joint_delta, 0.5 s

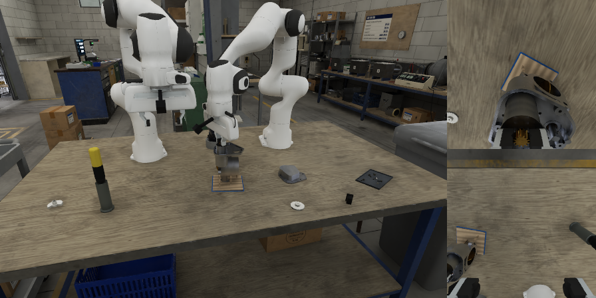R joints 7 -7 5 126 1 61 11, 558 -256 1099, 0 0 -100, 0 -100 0, 80. L joints 33 13 14 121 -4 48 -23, 443 -56 970, -1 2 -100, -96 -29 1, 14. Camera 1310 -239 1325, -89 20 -40, 22 98 -1

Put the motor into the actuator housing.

L502523498509490468503490
